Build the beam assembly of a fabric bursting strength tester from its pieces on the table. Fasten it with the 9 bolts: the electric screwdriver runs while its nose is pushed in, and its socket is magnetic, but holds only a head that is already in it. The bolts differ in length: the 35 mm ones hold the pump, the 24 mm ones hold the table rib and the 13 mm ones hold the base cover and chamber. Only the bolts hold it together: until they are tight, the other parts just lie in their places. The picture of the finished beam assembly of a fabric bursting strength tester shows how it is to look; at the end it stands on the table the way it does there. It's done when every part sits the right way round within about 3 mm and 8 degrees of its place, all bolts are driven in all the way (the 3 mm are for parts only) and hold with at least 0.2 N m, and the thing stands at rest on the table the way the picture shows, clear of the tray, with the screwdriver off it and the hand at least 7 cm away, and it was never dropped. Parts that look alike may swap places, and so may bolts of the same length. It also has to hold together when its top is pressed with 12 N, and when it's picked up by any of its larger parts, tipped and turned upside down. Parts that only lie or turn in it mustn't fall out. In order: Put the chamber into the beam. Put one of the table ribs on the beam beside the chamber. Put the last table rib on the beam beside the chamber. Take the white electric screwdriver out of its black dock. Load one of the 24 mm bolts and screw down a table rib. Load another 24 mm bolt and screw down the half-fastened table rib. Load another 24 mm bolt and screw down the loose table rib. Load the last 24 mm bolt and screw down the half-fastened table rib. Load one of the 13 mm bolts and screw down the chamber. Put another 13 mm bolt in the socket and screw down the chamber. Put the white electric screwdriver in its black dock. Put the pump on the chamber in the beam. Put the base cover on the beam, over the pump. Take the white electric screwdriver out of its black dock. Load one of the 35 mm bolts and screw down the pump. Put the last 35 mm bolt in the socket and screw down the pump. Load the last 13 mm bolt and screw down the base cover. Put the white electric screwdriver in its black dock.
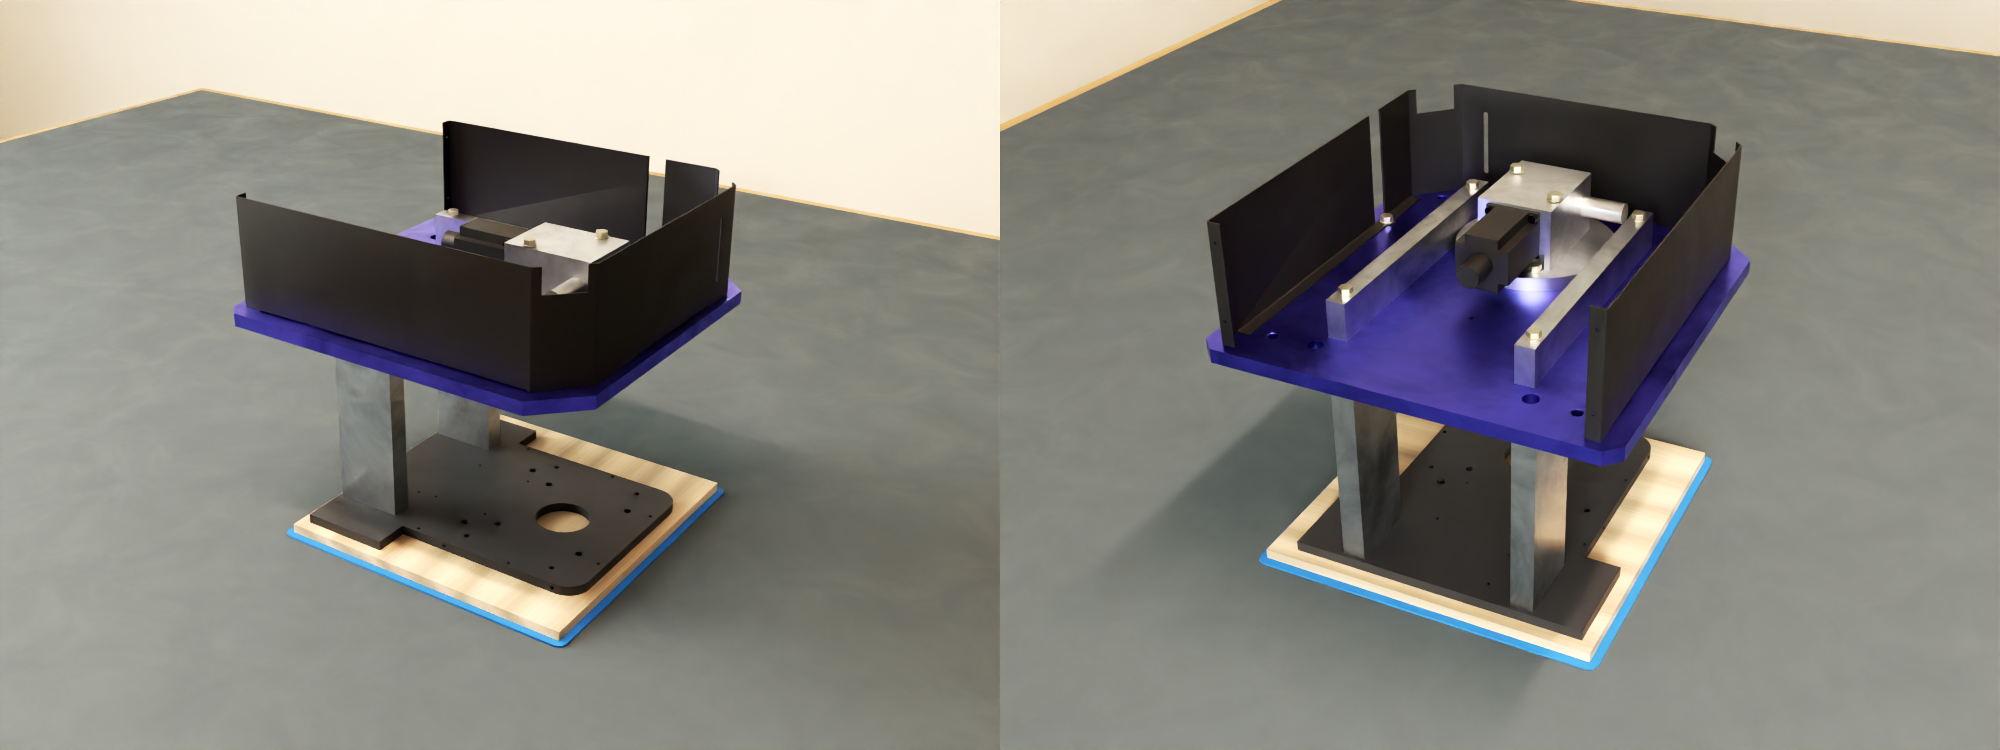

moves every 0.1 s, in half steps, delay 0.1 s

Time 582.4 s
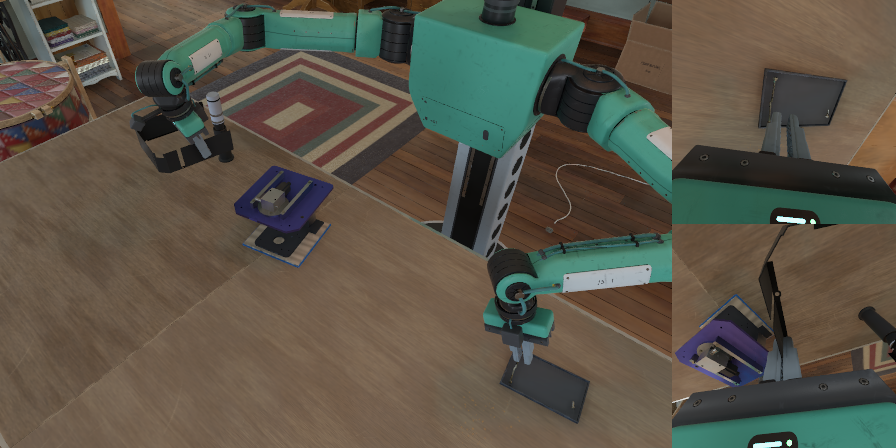C545 R422668478519597515440500580000e439625558 L587709366528594482580467450009e663638380

R603502474500480500500
R601502475500480500500 L501498502
R599502474500480500500e502496464
R597502473500480500500 Le496502498
R601498470500480500500
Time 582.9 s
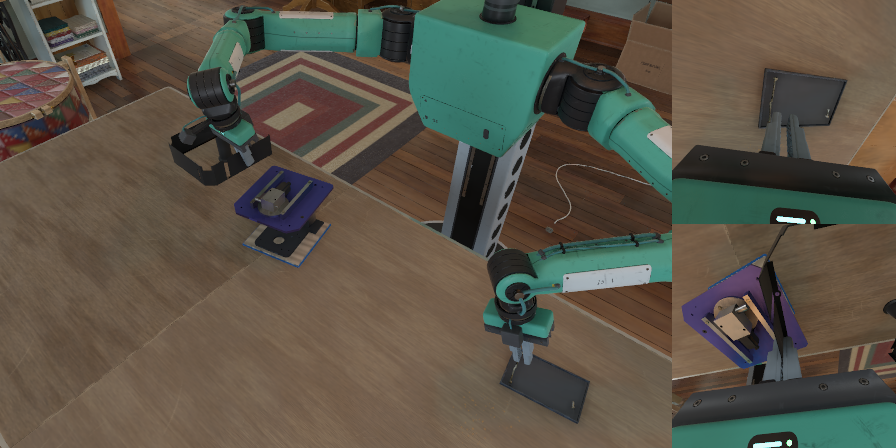C545 R448669470517597518426500567000e439625553 L587709366528594482580467450009e663638380

R602496469499478498500
R600500473500480500500
R599502474500480500500
R586504478500484500500
R569506484500488500500
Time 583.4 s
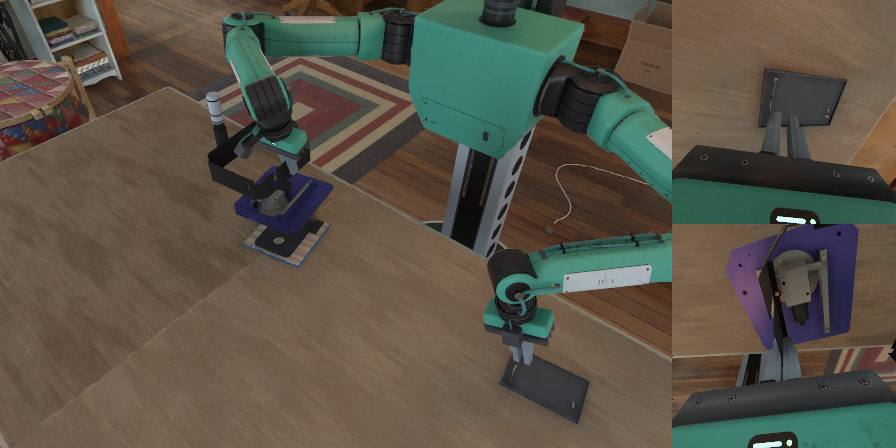C545 R475669462513597521415500552000e440624540 L587709366528594482580467450009e663638380

R542524491500492500500
R519544497
R506552501
R501544502e501516497
R501526502
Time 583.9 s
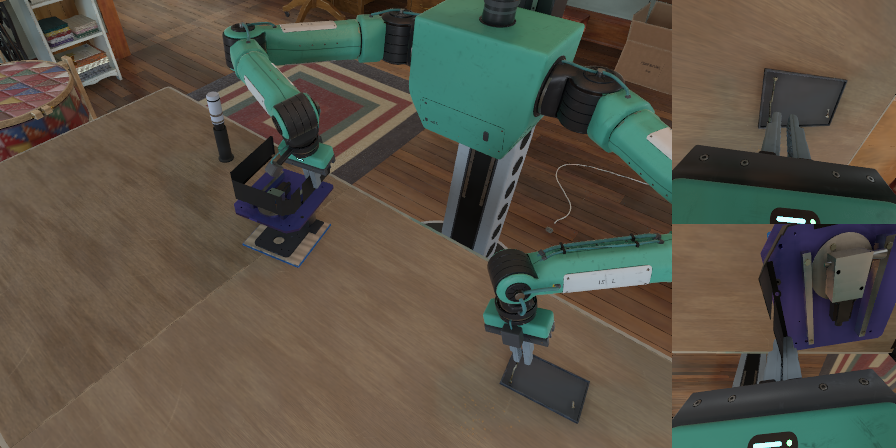C545 R485678459512597522412500547000e442628533 L587709366528594482580467450009e663638380

R501506502
hold
hold
hold
hold
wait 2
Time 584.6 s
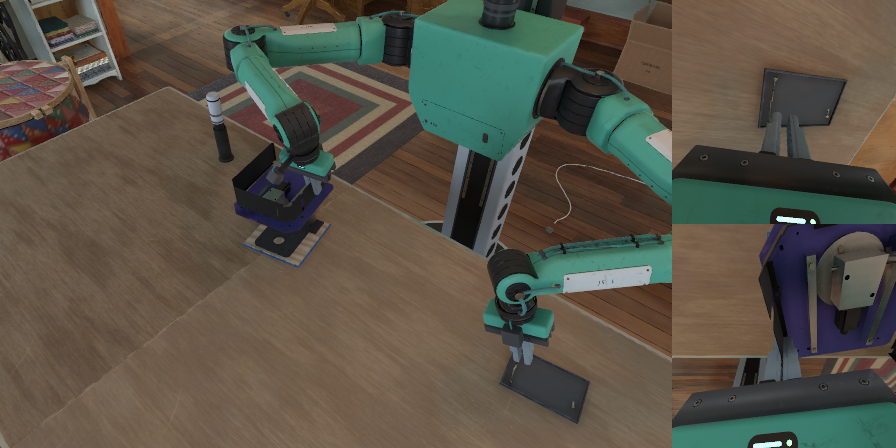C545 R485681459512597522412500547000e442629533 L587709366528594482580467450009e663639380

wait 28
R499504503
R499512503
R498518504
R499520506501500502500
R499516506
hold
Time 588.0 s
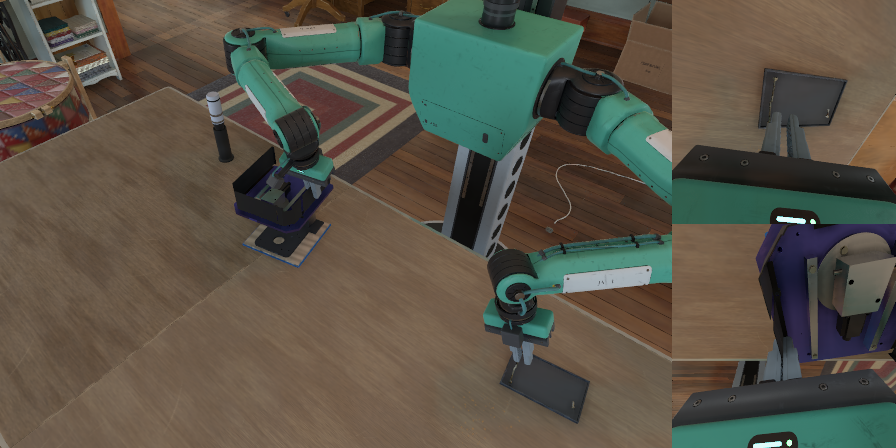C545 R485685460512597523412500547000e441631533 L587709366528594482580467450009e663639380

hold
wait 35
R501498502
R503500501
R501502502
R498502501
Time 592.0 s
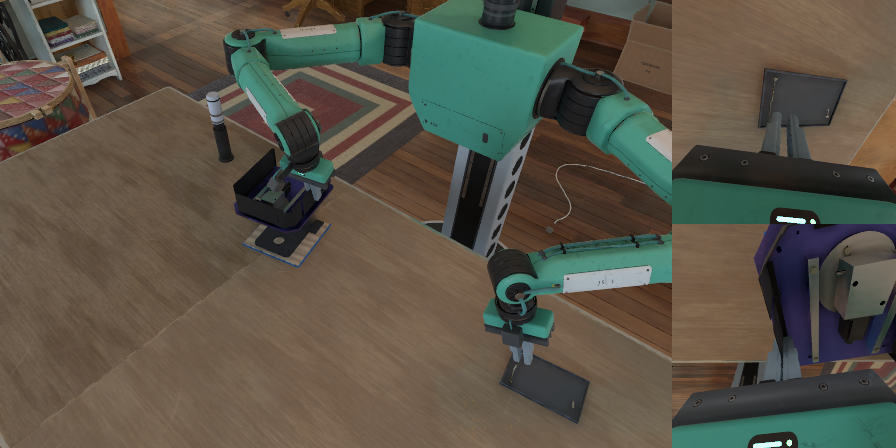C545 R485686460512597523412500547000e441631533 L587709366528594482580467450009e663639380

R498502501
R501502502
R501502502
hold
hold
hold
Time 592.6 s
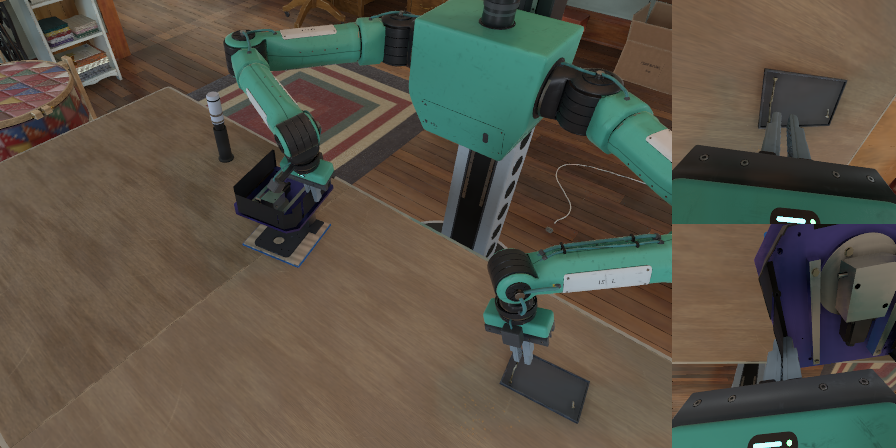C545 R485687460512597523412500547000e441632533 L587709366528594482580467450009e663639380

hold
hold
hold
hold
hold
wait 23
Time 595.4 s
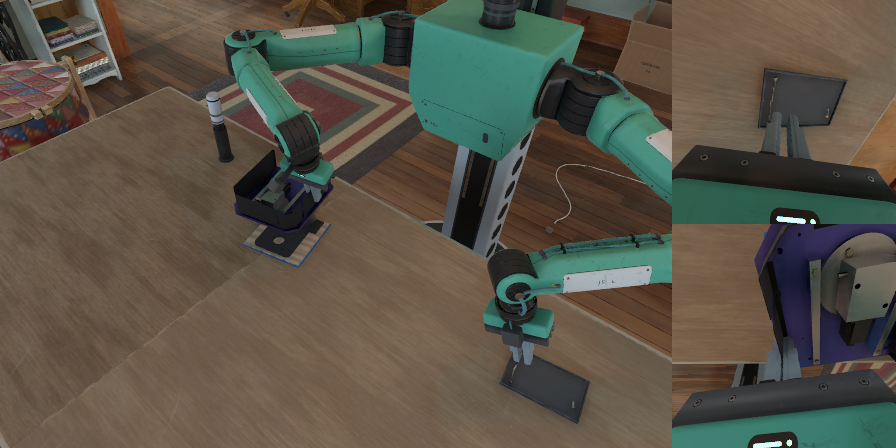C545 R485687460512597523412500547000e441632533 L587709366528594482580467450009e663639380

R501502502500500500514
R501500502500500500509
hold
hold
R500488500
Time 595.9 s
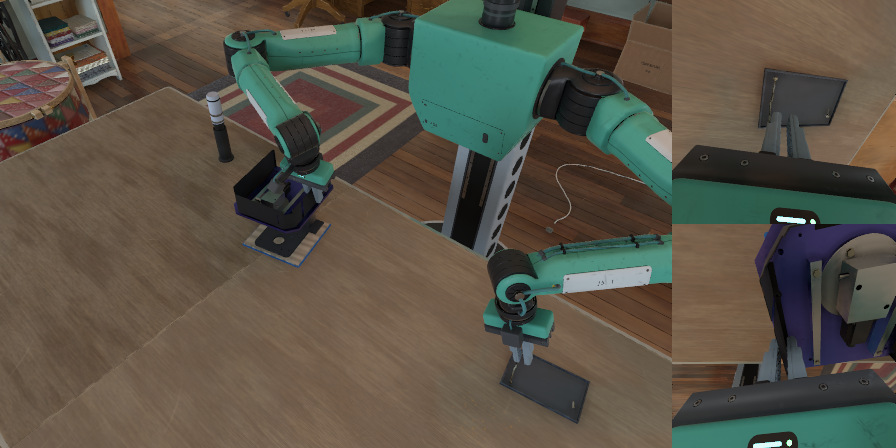C545 R485687460512597523412500547009e441632533 L587709366528594482580467450009e663639380

R496472498
R494450492498500501507
R494430487
R493426486500500500503
R495442489
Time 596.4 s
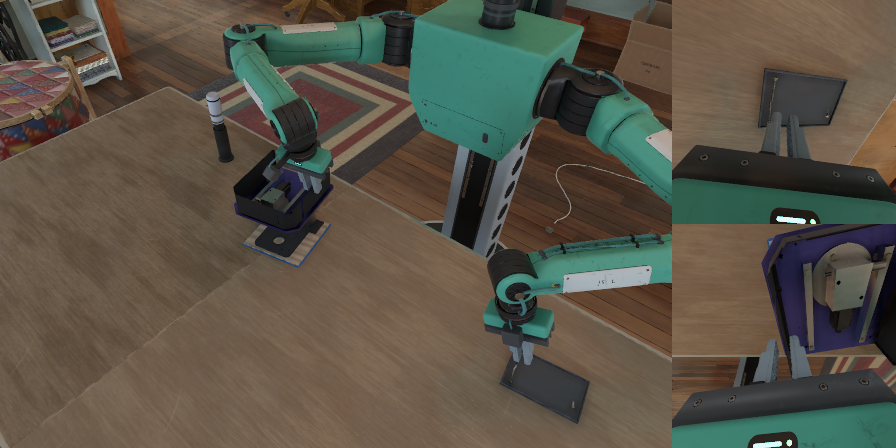C545 R484676457511597522412500547019e442627531 L587709366528594482580467450009e663639380

R497464492
hold
hold
hold
hold
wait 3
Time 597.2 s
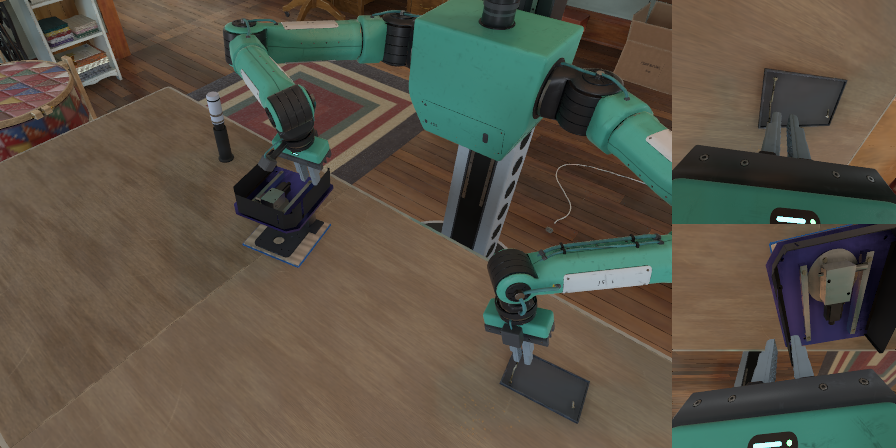C545 R483670455512597523412500547019e443624530 L587709366528594482580467450009e663639380

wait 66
R499498503500500500505
R492496513
R480494528498502501500
R460490549497502502500
R443488565495504503508
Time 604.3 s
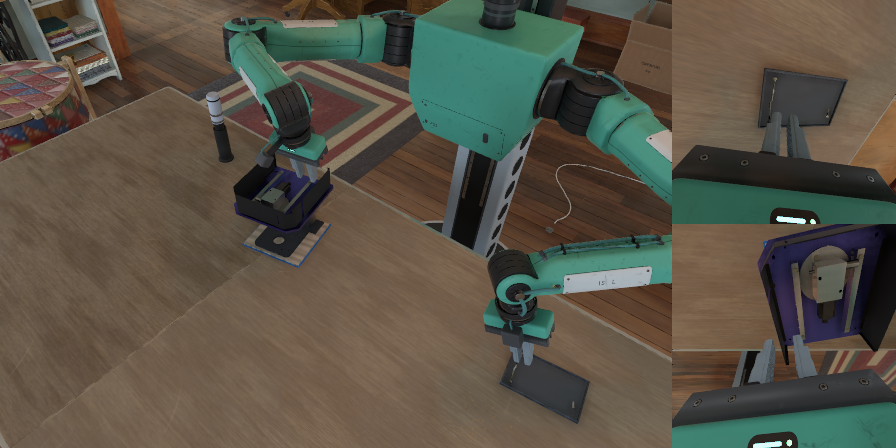C545 R480669459511597522412499548024e442624533 L587709366528594482580467450009e663639380

R436488577495506503500e486496594
R436488580495506503505
R439486580496506505500
R441484584495506506506
R439484585493506504500
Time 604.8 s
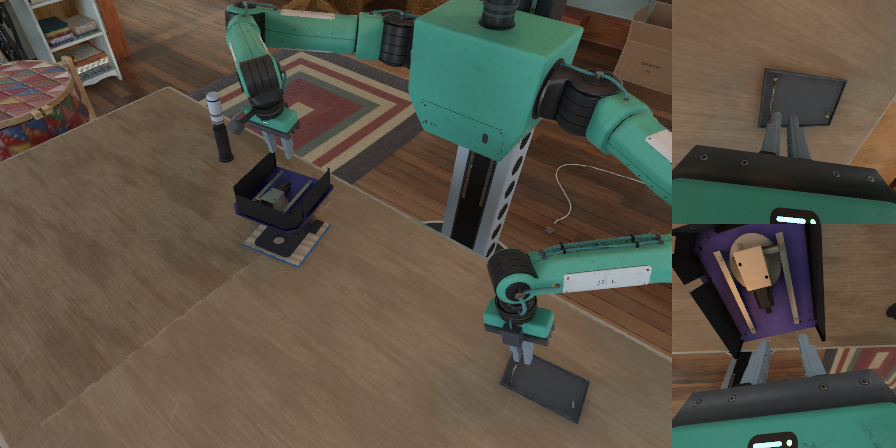C545 R463666479509598517415498552043e439623557 L587709366528594482580467450009e663639380

R435486583495506503505
R436490580496506505500
R436492577496504505505e517504583
R439490578495504503500
R440486579495506503505
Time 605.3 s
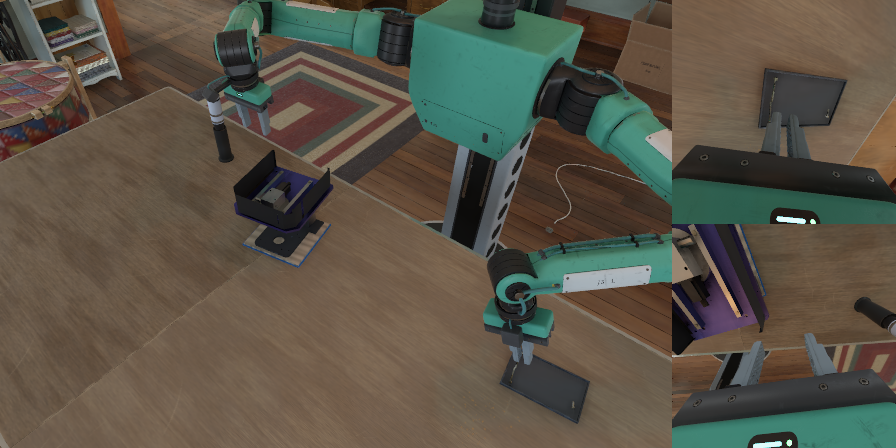C545 R446663500506599512417498556053e442626583 L587709366528594482580467450009e663639380

R442488583495506503500
R444488581496506505500
R441490581496506505500
R440488582495506503500
R441486584495506503500
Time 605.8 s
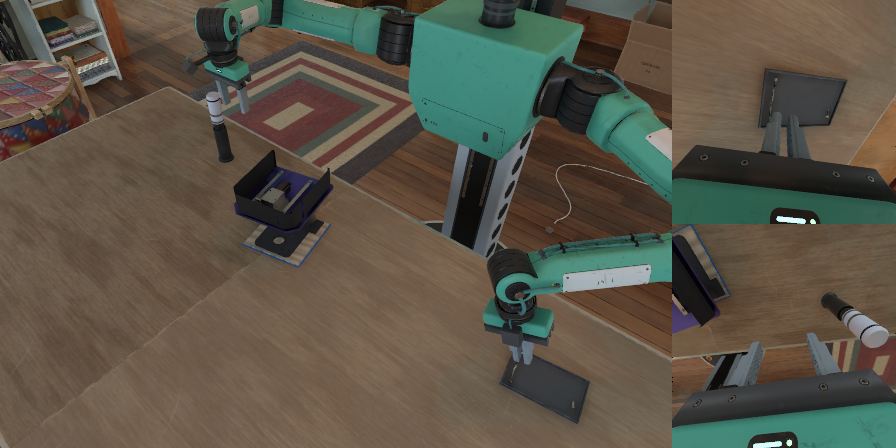C545 R431661521503600507420499561058e450629603 L587709366528594482580467450009e663638380

R444484581495506503500
R444482581493506504500
R444482581495506506500
R451492570
R460502549498502501500
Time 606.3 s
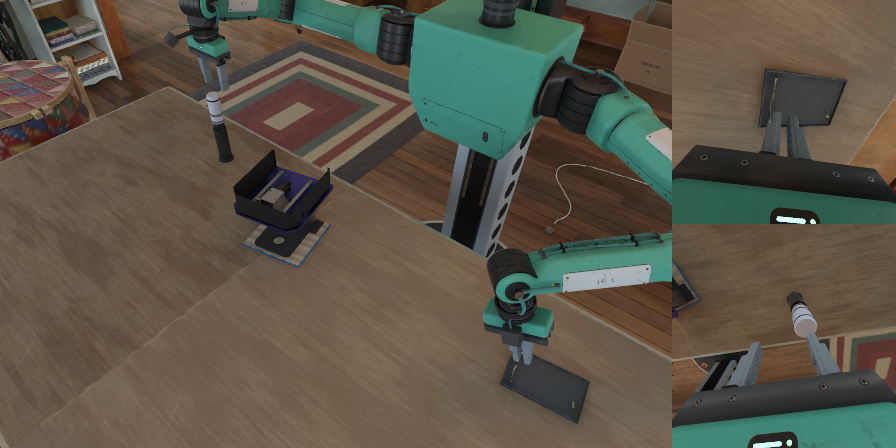C545 R415657543500600501424499565058e459631618 L587709366528594482580467450009e663638380

R475516527498502501500
R489526512
R499520506
hold
hold
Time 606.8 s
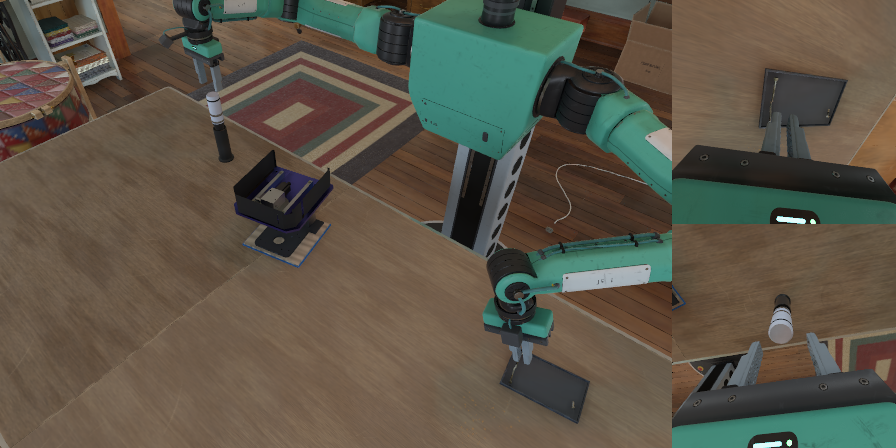C545 R410661548500600500424500566058e462632621 L587709366528594482580467450009e663638380

hold
R503498501
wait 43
R503498501
R503510498 L498512497
R504526492 L493528490497500499500
R503542493 L495536489
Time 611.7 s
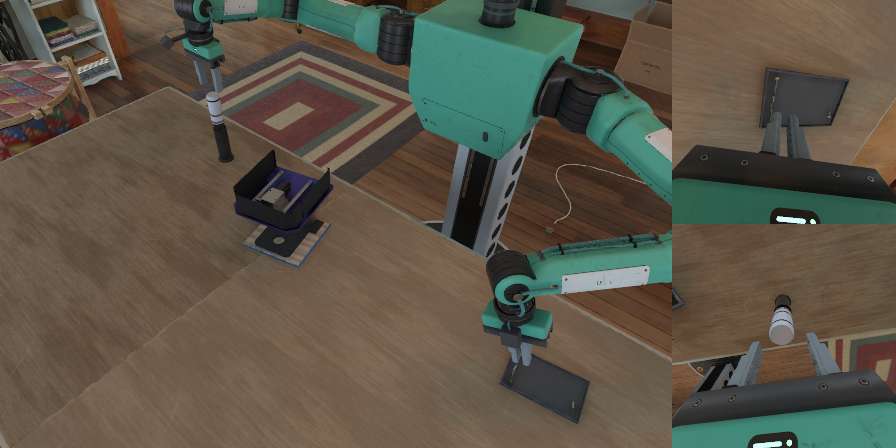C545 R411663548500600501424500566058e462632621 L586711366528594482580467450009e662639379

R502552496 L497532492
R503558501e504510507 L499524498
R502560503 L501520502
R501554504 L501514502
R500544500 L501508502
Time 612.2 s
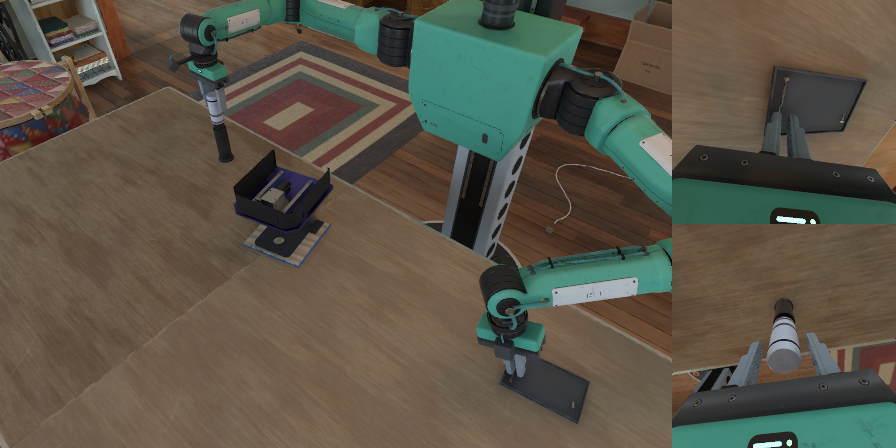C545 R411678547500600501424500565058e463634623 L586718364529594481580466450009e660643379

R502534499
R502526499498500501460
R502514499498500501460 L500500500
R503504501500500500460 L498500501
R503500501500500500490 L498502501506502508500
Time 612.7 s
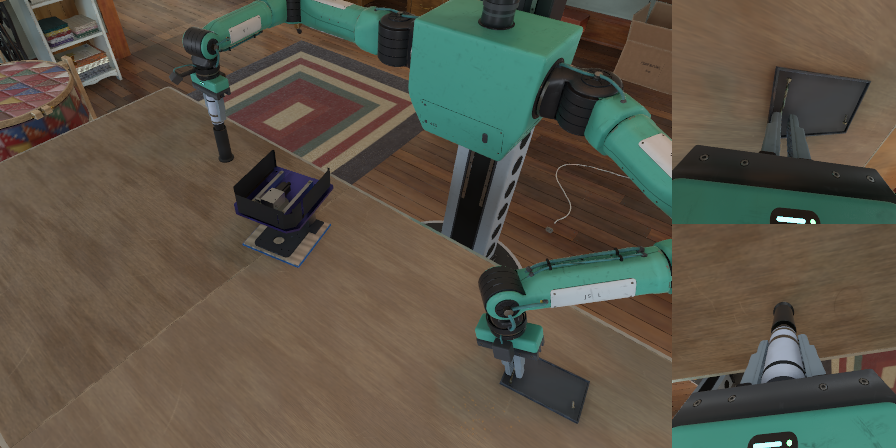C545 R410685547500600500424500566037e464634623 L585719364529594481580466450009e659643379

R503500501500500500490 L501506502512502518500
R503500501500500500490 L503506501515500526500
L504506502516500528500
L504504502518500526500e543494517
Re497502495 L503504501518500526500
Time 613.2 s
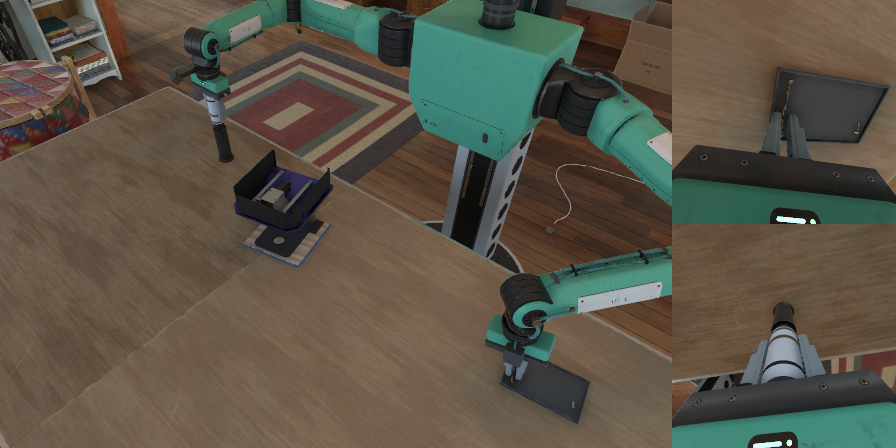C545 R410685547499600500424499566037e463634623 L585721364510599492584487447009e668643382

L501502502511500519500e527498511
L503502501506500508500
L502500499501500502503
R503500501 L501500502500500500503
L501500502500500500497
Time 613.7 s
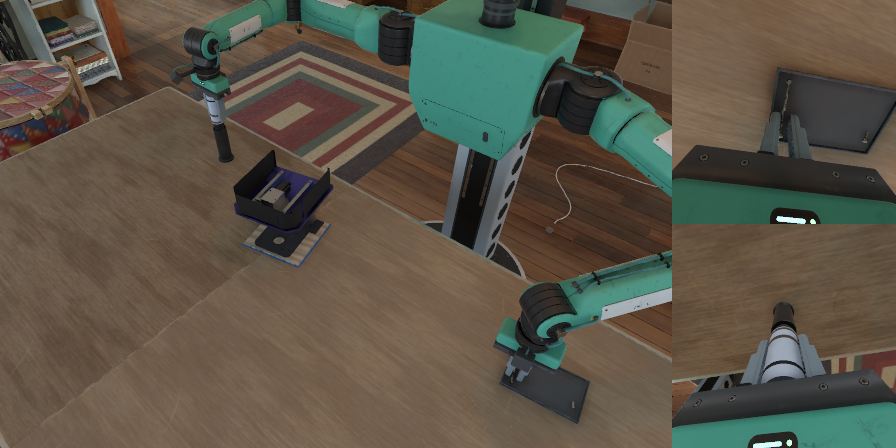C545 R410685547499600500424499566037e463633623 L586721364500600500584500446012e674643384

hold
hold
hold
hold
L501500502500500500494
hold
